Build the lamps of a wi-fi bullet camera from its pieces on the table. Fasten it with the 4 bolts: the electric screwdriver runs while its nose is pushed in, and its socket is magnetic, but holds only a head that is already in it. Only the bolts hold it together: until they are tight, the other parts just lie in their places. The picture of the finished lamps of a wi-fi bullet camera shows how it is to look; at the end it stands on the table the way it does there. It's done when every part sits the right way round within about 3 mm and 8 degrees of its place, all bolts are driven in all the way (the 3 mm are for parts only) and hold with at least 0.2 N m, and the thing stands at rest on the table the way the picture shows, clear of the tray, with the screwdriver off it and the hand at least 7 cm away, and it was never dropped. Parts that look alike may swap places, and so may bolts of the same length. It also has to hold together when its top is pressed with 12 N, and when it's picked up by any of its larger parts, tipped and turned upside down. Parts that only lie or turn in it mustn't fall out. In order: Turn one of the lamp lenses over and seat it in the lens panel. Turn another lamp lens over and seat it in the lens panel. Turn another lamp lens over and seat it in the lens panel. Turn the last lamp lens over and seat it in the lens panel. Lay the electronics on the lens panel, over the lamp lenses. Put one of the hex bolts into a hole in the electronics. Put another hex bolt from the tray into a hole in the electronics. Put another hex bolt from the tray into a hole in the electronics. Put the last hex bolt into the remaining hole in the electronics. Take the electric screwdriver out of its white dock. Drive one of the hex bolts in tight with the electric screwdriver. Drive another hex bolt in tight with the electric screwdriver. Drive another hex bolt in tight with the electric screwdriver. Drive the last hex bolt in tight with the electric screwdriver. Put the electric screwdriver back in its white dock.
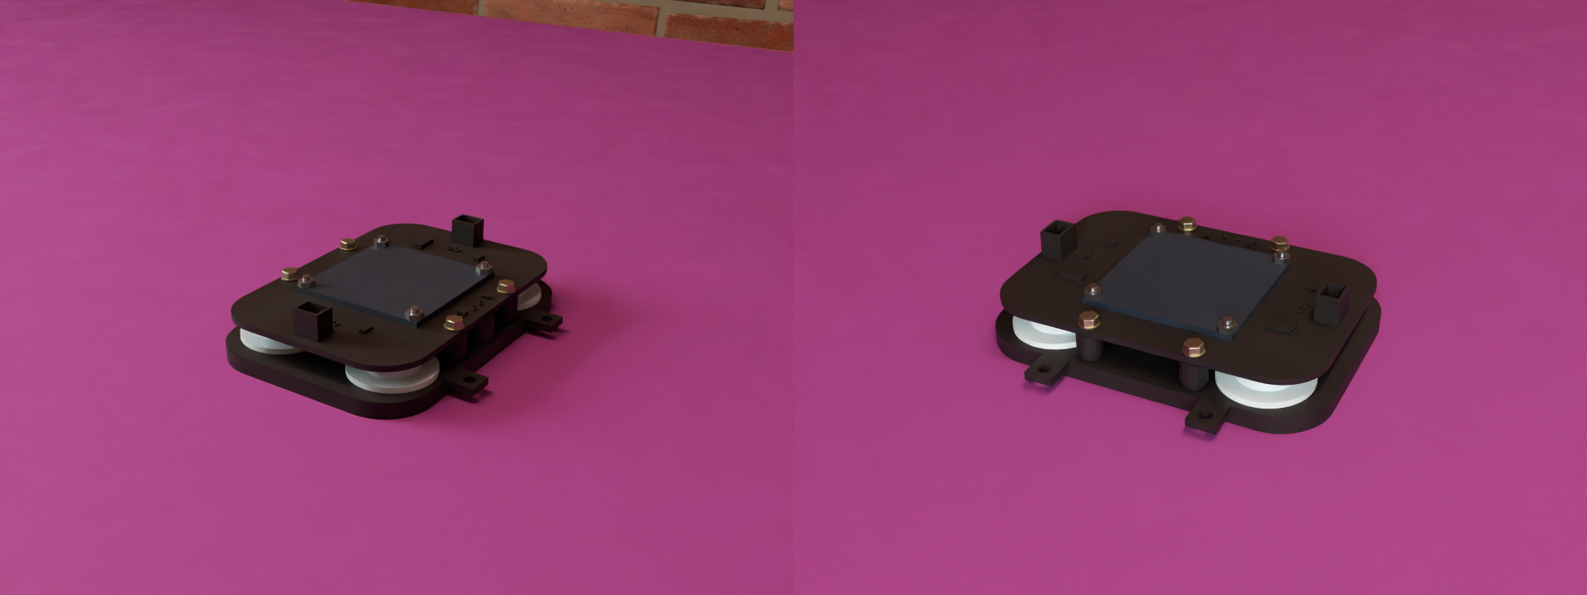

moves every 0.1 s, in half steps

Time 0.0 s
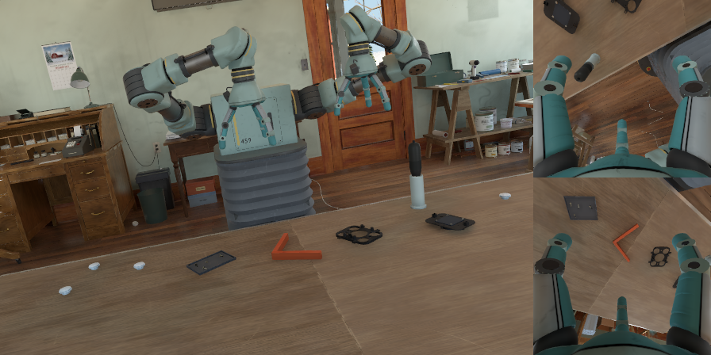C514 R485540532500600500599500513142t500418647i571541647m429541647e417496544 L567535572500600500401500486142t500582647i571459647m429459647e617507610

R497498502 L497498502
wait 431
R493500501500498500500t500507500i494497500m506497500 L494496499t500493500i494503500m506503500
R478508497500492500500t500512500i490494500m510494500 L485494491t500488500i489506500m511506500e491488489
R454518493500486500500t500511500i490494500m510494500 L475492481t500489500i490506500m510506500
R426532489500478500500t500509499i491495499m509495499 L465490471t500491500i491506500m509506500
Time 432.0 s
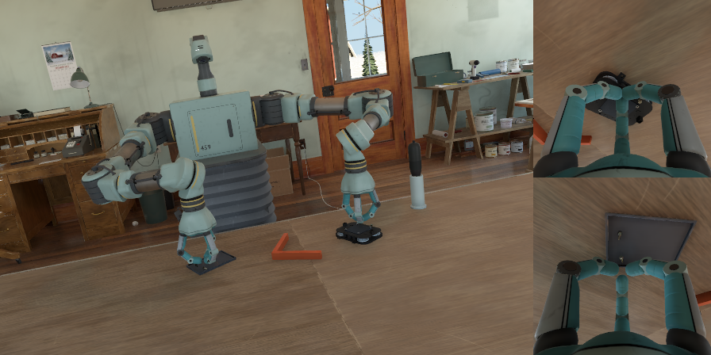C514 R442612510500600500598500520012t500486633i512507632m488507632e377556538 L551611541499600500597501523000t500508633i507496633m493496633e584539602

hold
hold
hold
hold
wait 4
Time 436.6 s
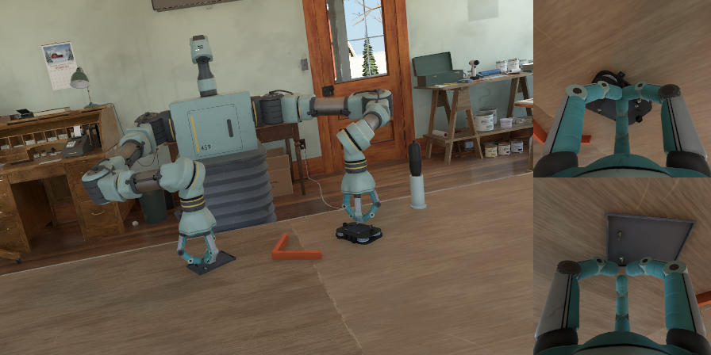C514 R442612510500600500598500520012t500486633i512507632m488507632e377556538 L551611541499600500597501523000t500508633i507496634m494496633e584539602

L498490504
L498492504
L498496504
hold
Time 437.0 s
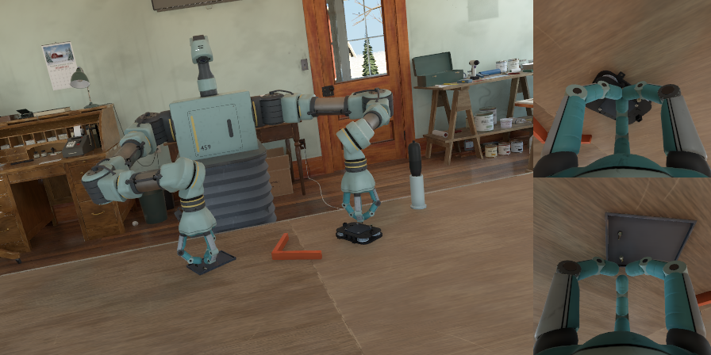C514 R442612510500600500598500520012t500486633i512507632m488507632e377556538 L551611541499600500597501523000t500508633i507496634m494496633e584538603

L500502503
L500504503i495503496
L500504503m503502498
L498502501
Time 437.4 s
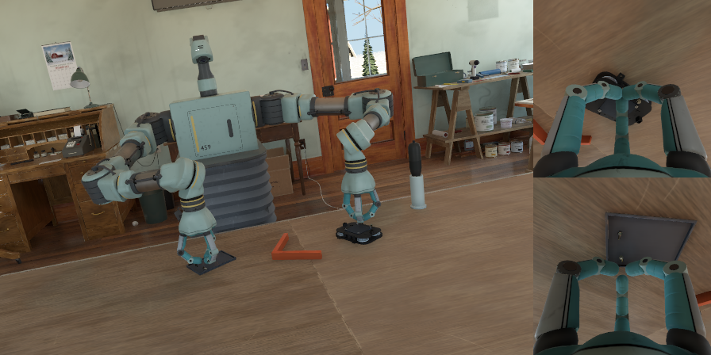C514 R442612510500600500598500520012t500486633i512507632m488507632e377556538 L551611541499600500597501523000t500508633i507496634m494496633e584539603

hold
hold
hold
hold
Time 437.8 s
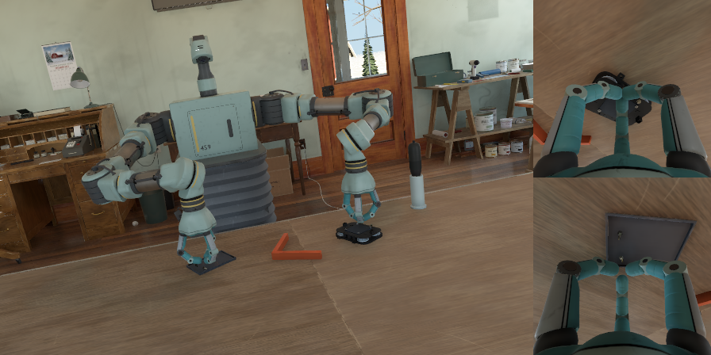C514 R442612510500600500598500520012t500486633i512507632m488507632e377556538 L551611541499600500597501523000t500508633i507496634m494496633e584539603

hold
hold
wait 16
L498496501
L497492502e497492492
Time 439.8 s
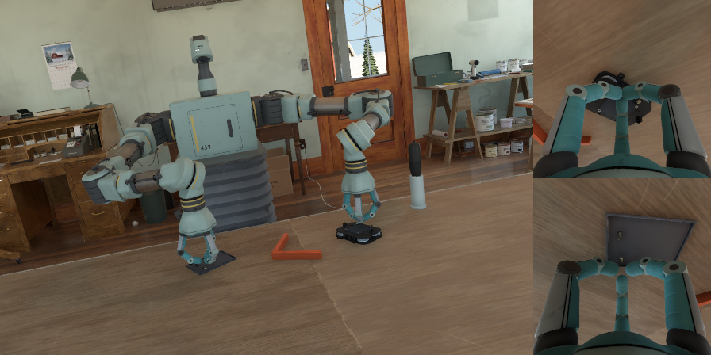C514 R442612510500600500598500520012t500486633i512507632m488507632e377556538 L551611541499600500597501523000t500508633i507496634m494496633e584539603

L494492502
hold
hold
L494496502
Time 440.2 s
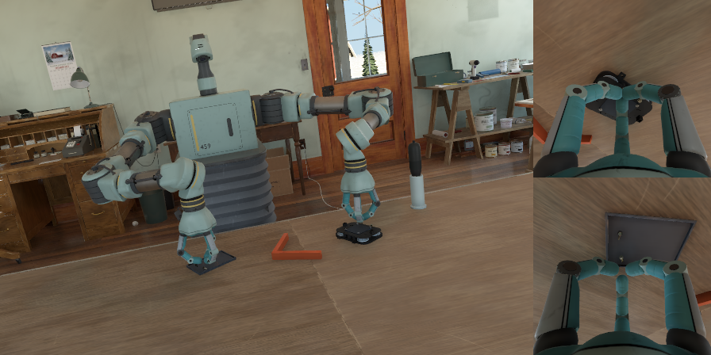C514 R442612510500600500598500520012t500486633i512507632m488507632e377555538 L551611541499600500597501523000t500508633i507496634m494496633e584538602

L497498502
L497500502
L497502502
L497502502
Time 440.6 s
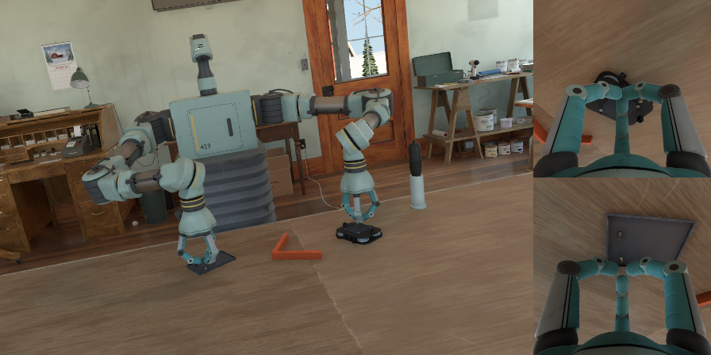C514 R442612510500600500598500520012t500486633i512507632m488507632e377555538 L551611541499600500597501523000t500508633i507496634m494496633e584538602

Lm503501498
hold
L498500501
hold
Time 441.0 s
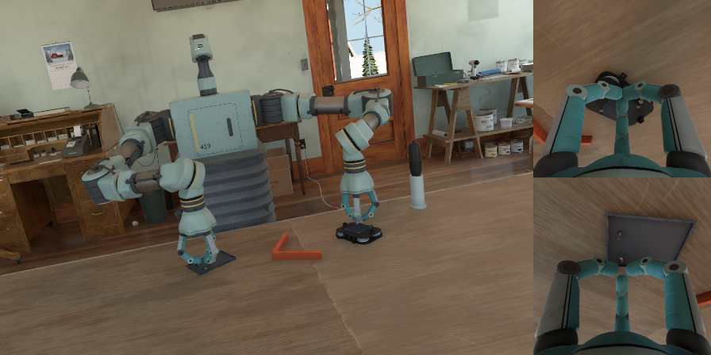C514 R442612510500600500598500520012t500486633i512507632m488507632e377555538 L550611541499600500597501523000t500508633i507496633m494496633e584538602

L498500501
hold
hold
hold
hold
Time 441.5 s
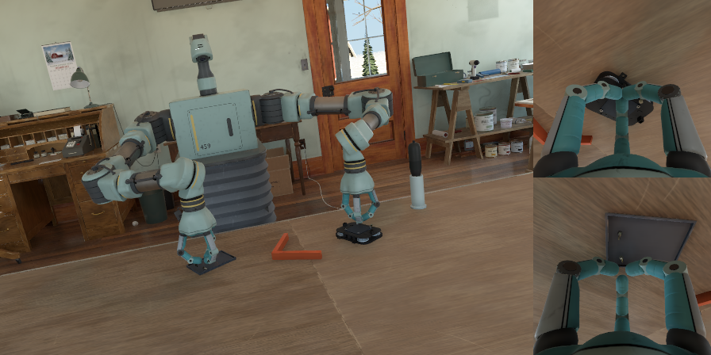C514 R442612510500600500598500520012t500486633i512507632m488507632e377555538 L550611541499600500597501523000t500508633i507496633m494496633e584538602

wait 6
Li495503496
hold
hold
hold
hold
hold
L498498501
L498494501
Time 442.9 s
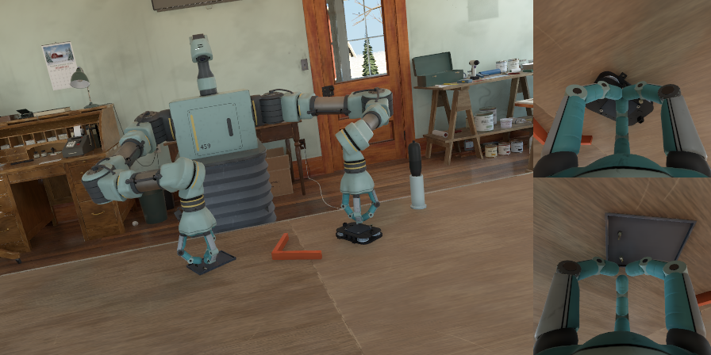C514 R442612510500600500598500520012t500486633i512507632m488507632e377555538 L550611541499600500597501523000t500508633i507496633m493496633e584538602

L498490501
L500490500
hold
L500494500
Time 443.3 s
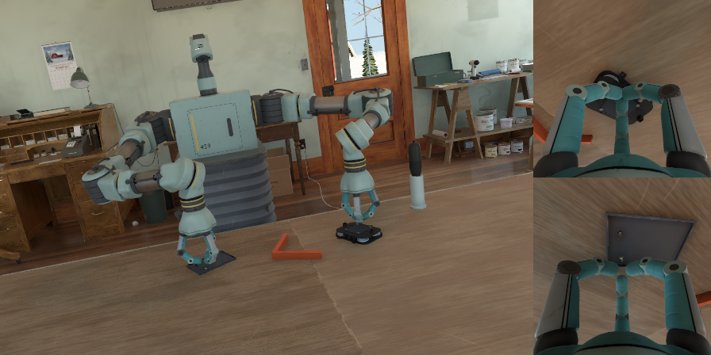C514 R442612510500600500598500520012t500486633i512507632m488507632e377555538 L551611541499600500597501523000t500508633i507496633m493496633e584538602

L500498500
L498500501m503501499
L497502500
L498504501
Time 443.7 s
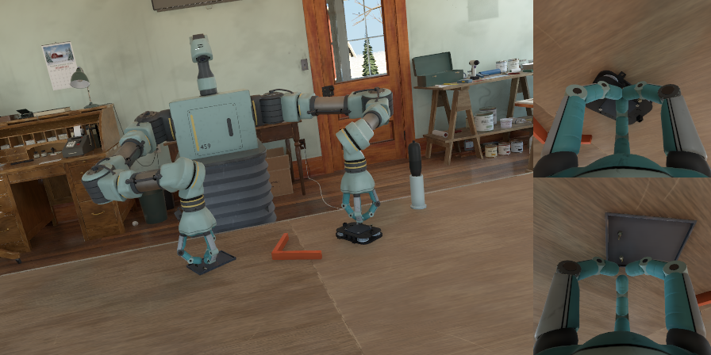C514 R442612510500600500598500520012t500486633i512507632m488507632e377555538 L551611541499600500597501523000t500508633i507496633m494496633e584538602

L498504501
hold
Li496502497m504503497
Li497502498
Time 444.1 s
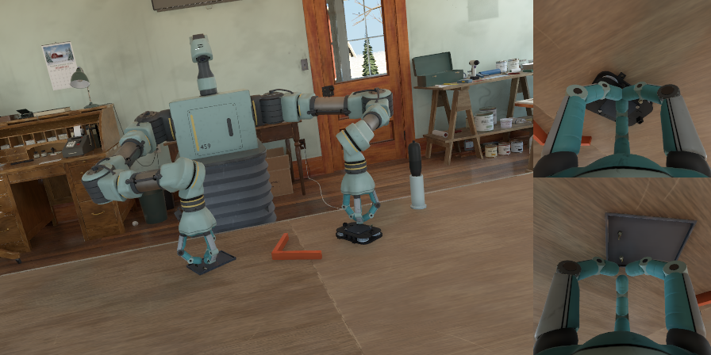C514 R442612510500600500598500520012t500486633i512507632m488507632e377555538 L551612541499600500597501523000t500507632i506496633m494496633e583538602

hold
hold
hold
hold
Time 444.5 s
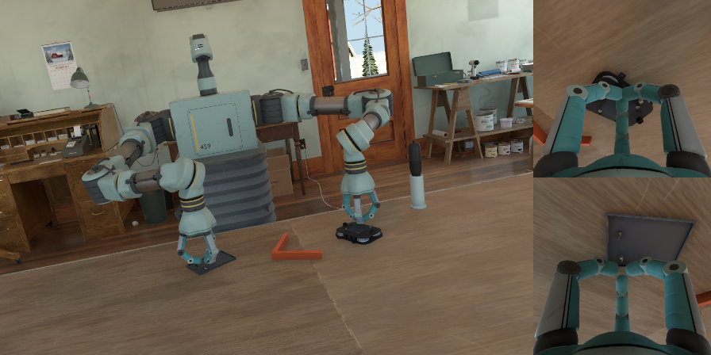C514 R442612510500600500598500520012t500486633i512507632m488507632e377555538 L551612541499600500597501523000t500507632i506496633m494497633e583538602

hold
hold
hold
hold
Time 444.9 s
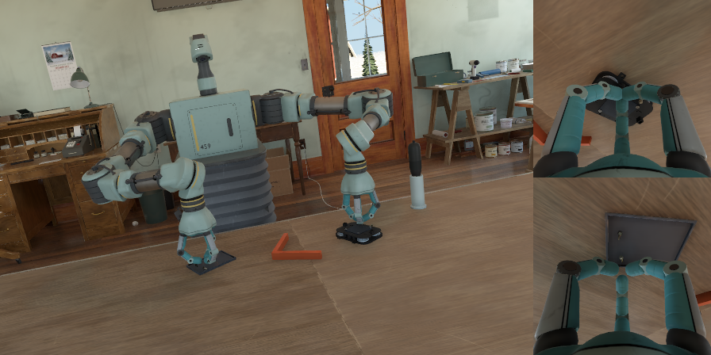C514 R442612510500600500598500520012t500486633i512507632m488507632e377555538 L551612541499600500597501523000t500507632i506496633m494497633e583538602

hold
hold
hold
hold
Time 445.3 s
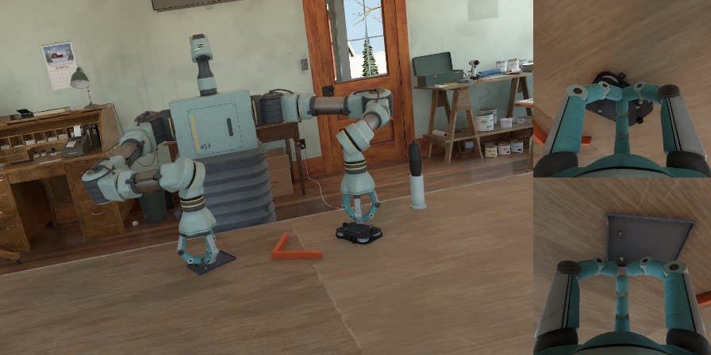C514 R442612510500600500598500520012t500486633i512507632m488507632e377555538 L551612541499600500597501523000t500507632i506496633m494497633e583538602

hold
hold
hold
hold
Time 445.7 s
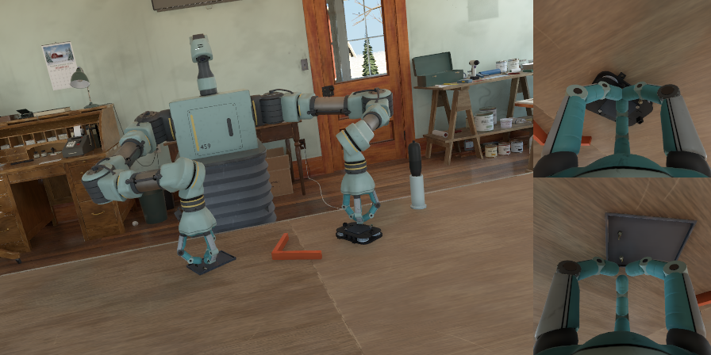C514 R442612510500600500598500520012t500486633i512507632m488507632e377555538 L551612541499600500597501523000t500507632i506496633m494497633e583538602

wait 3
L498500501
hold
L498502501
hold
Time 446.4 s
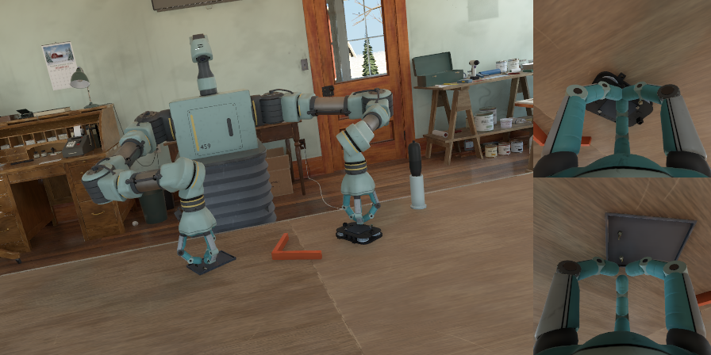C514 R442612510500600500598500520012t500486633i512507632m488507632e377555538 L551612541499600500597501523000t500507632i506497633m494497633e583538602

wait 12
Lt500500499i499501498m502501498
Lt500503500i502499499m498499499
Lt500506501i505497500m494497500
Lt500506501i506497500m494496500
hold
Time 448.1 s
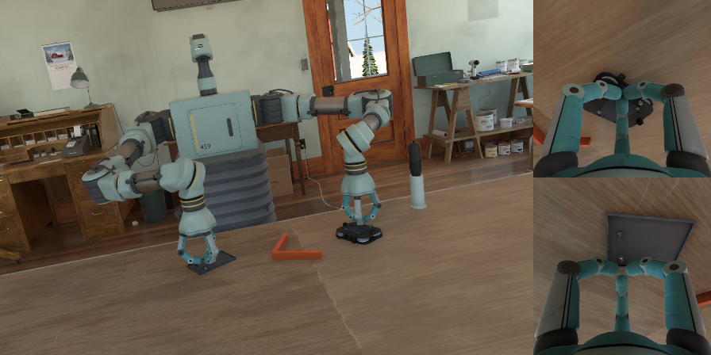C514 R442612510500600500598500520012t500486633i512507632m488507632e377555538 L551613541499600500597501523007t500512633i510495632m490494632e583539602

hold
Li501499501
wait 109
R494504505
R489512511
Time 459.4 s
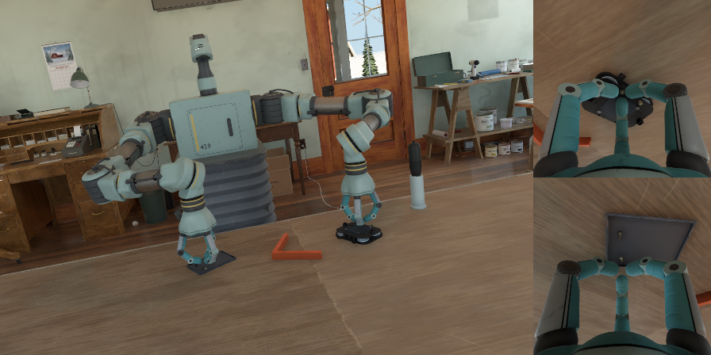C514 R442612510500600500598500520012t500486633i512507632m488507632e377555538 L551613541499600500597501523012t500514633i512493633m488493632e583539602

R487518513
R489522511 L497496502
R492520506
R495520504
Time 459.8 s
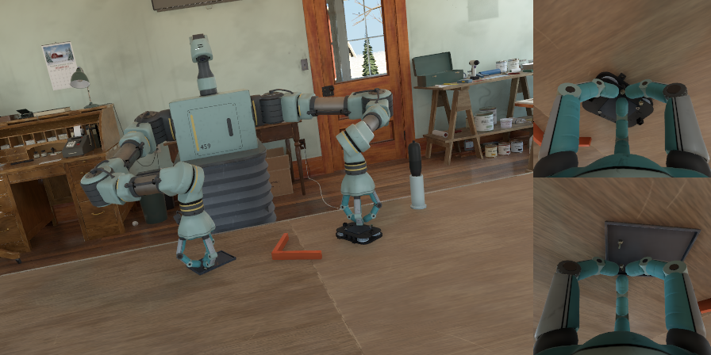C514 R441615512500600500598500520012t500486633i512507632m488507632e376558539 L551612541499600500597501523012t500514633i512493633m488493632e583539602

hold
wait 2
Rt500502500i499499500m501499500
Rt500502499i499499499
R497500502t500502499i497498499m502499499
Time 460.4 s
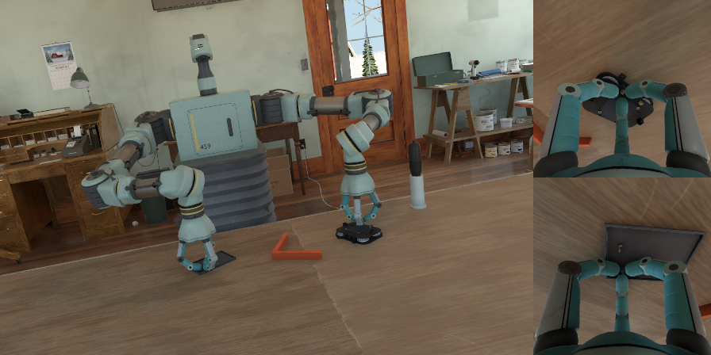C514 R441617512500600500598500520010t500487632i511507632m489506632e376559539 L551612541499600500597501523012t500514633i512493633m488493632e583538602

Rt500502499m502499499
Ri498499499m502499499
Ri499499499
Rt500501500
Ri499499500m501499500
hold
R498496507t500501500
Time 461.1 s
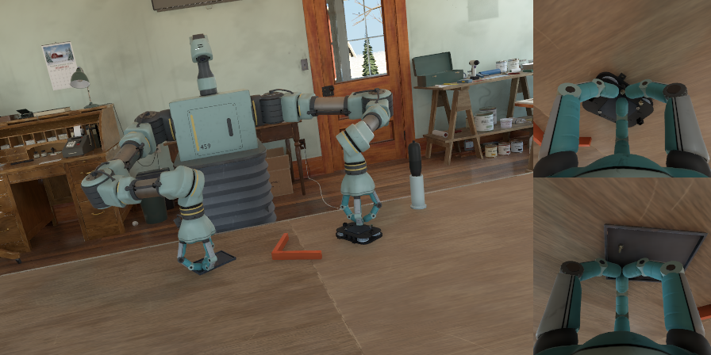C514 R441617512500600500598500520004t500490632i509505631m492505631e375559539 L551612541499600500597501523012t500514633i512493633m488493632e583539602

R496496511i499500500m501500500
R492498516t500500501i501501502m499501502
R492498519t500499501
R492500519
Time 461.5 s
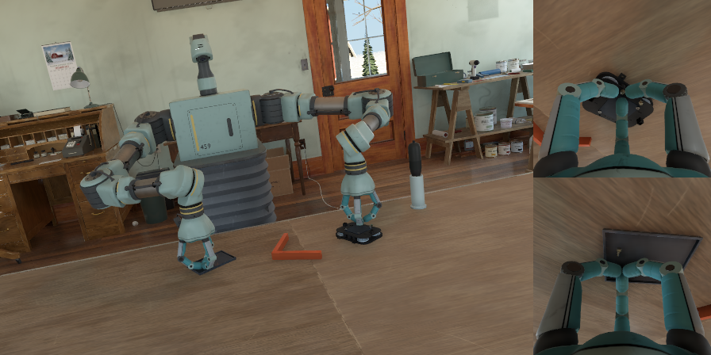C514 R440617513500600500598500520004t500490632i508505632m492505632e374559540 L551612541499600500597501523012t500514633i512493633m488493632e583538602

R493500521t500498500i502501500m497502501
R492500516t500496500i503502500m495503501
R494500512m495503501
Ri502501500m495503502
